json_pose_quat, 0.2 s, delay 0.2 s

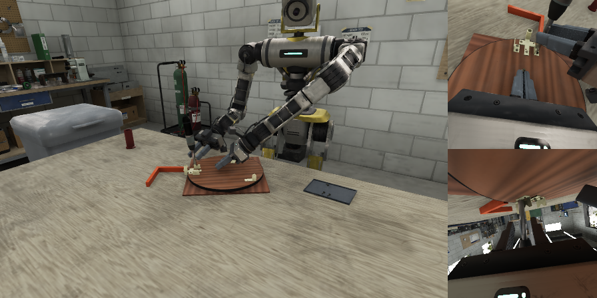R 503 -259 72, 90 -17 -40, 18 98 -1, 34. L 493 -155 44, 35 -70 -62, -90 -44 -1, 2. Base. Camera 1280 328 481, -80 -47 -37, -49 87 -4
{"right": {"position": [0.503, -0.259, 0.072], "rotation": [0.547, 0.074, 0.832, -0.056], "gripper": 0.034}, "left": {"position": [0.493, -0.155, 0.044], "rotation": [0.226, 0.765, -0.477, 0.370], "gripper": 0.002}, "base": [0.000, 0.000, 0.000]}

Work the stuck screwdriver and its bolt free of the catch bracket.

{"left": {"gripper": 0.000}}
